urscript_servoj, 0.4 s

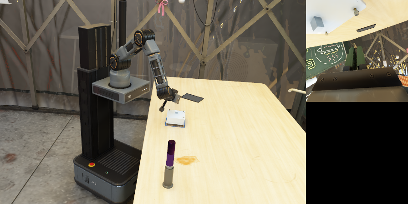R joints 14 43 108 63 70 36, 480 55 887, 0 86 -50, -99 6 10, 6. Torso joints 494. Base. Camera 1255 -1430 1613, -49 77 -41, 83 56 5
servoj([0.2475, 0.7562, 1.8867, 1.0916, 1.2231, 0.6301])
rq_move(239)
set_torso([0.494])
set_base([0.000, 0.000, 0.0000])

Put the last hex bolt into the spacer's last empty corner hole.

servoj([0.4464, 1.0802, 1.5060, 1.0102, 1.6985, 0.5212])
rq_move(254)
set_base([0.000, 0.000, -0.0001])
